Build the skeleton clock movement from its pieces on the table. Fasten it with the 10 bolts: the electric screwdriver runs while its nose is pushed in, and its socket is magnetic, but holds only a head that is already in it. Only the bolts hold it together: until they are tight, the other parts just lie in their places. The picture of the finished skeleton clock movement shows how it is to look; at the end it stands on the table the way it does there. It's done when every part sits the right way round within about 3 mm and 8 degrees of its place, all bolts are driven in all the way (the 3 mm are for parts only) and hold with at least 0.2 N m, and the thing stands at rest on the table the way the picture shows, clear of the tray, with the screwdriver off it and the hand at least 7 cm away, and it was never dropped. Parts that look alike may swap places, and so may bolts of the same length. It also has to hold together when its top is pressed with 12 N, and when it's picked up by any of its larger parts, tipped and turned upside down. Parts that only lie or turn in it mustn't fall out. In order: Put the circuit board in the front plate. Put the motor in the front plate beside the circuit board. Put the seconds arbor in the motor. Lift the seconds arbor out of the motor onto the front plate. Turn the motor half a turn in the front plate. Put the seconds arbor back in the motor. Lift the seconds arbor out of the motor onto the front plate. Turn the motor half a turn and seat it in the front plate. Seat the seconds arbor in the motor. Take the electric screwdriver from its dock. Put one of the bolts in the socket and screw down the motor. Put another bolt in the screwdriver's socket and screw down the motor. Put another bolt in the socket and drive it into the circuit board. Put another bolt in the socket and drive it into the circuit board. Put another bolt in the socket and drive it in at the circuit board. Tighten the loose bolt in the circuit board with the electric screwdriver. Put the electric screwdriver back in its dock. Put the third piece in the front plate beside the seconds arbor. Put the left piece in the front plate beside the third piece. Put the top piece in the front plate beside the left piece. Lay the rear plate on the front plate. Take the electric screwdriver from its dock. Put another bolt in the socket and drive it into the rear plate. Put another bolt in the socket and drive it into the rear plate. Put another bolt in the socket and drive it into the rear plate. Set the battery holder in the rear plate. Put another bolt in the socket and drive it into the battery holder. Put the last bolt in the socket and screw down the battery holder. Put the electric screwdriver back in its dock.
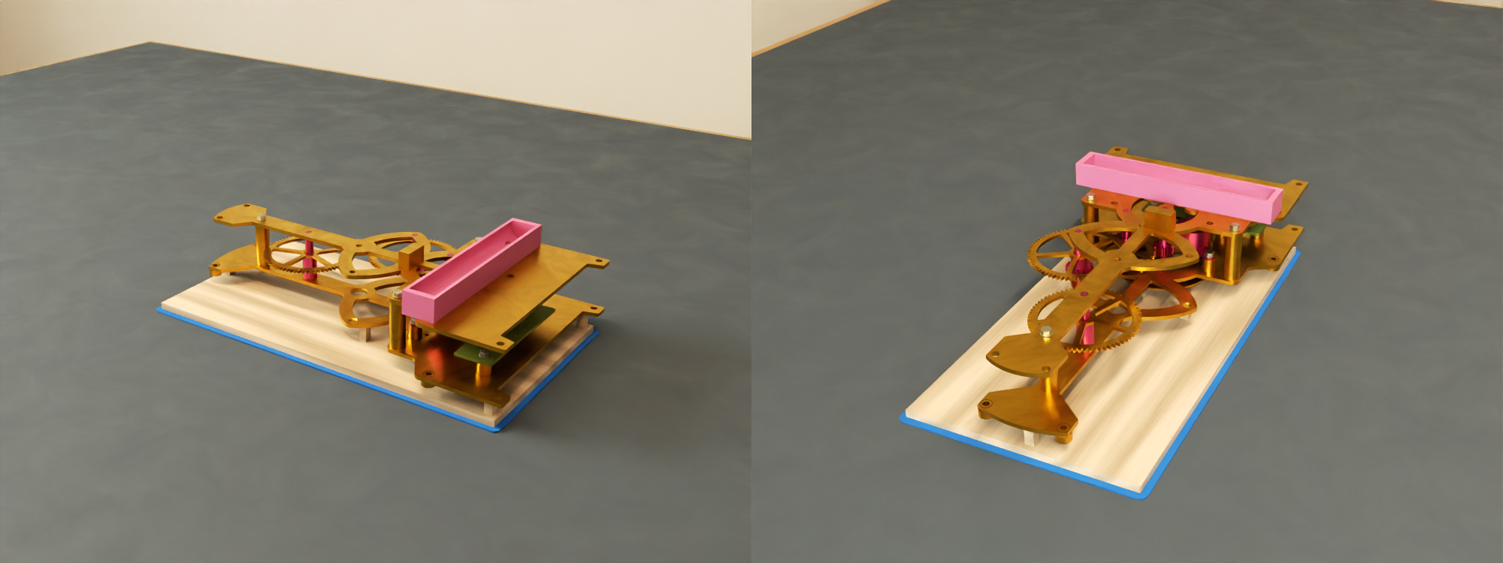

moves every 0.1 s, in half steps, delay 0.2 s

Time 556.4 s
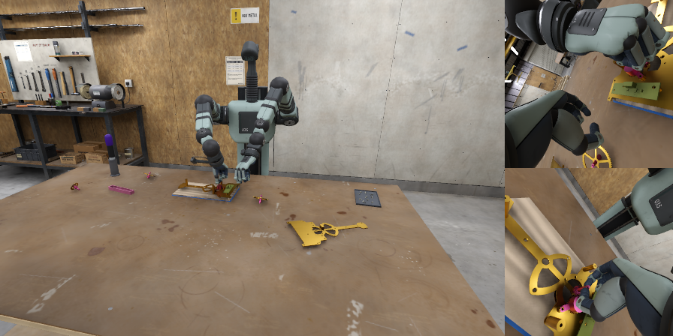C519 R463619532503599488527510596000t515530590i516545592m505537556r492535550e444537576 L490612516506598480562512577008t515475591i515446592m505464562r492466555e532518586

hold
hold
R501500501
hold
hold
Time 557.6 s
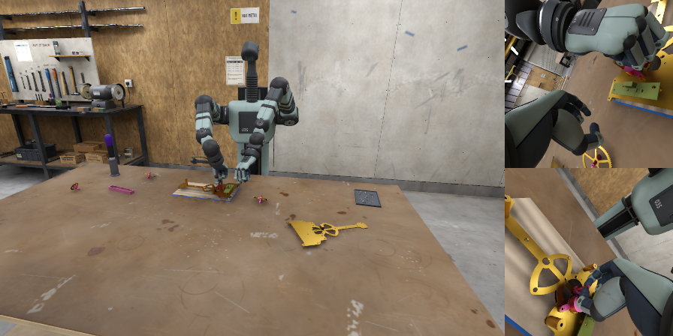C519 R463619532504599488524510597000t515530590i516545592m505537556r492535550e446537576 L490612516506598480562512577008t515475591i515446592m505464562r492466555e532518586

R500502503
hold
hold
Ri500497499
hold
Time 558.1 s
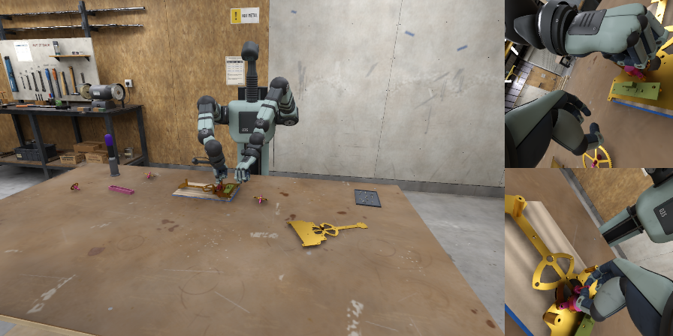C519 R463619532504599489516510598000t515530590i516545592m505537556r492535550e447538576 L490612516506598480562512577008t515475591i515446592m505464562r492466555e532518586

hold
hold
hold
hold
hold
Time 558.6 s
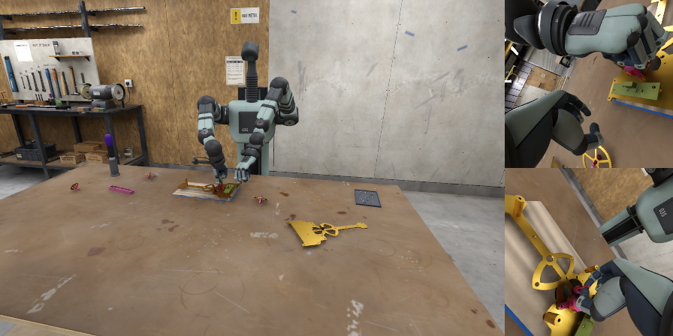C519 R463619532504599489516510598000t515530590i516545592m505537556r492535550e447538576 L490612516506598480562512577008t515475591i515446592m505464562r492466555e532518586

hold
Rt500503499
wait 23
R500498503
R499496501
R499496501
R500496503
hold
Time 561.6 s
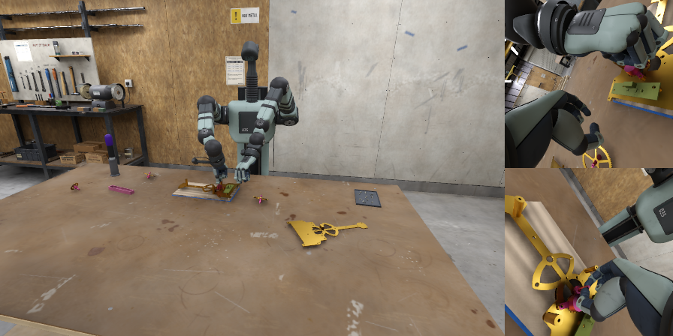C519 R463619532504599489516510598000t515530590i516545592m505537556r492535550e447538576 L490612516506598480562512577008t515475591i515446592m505464562r492466555e532518586

hold
hold
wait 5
Rt500503498
hold
hold
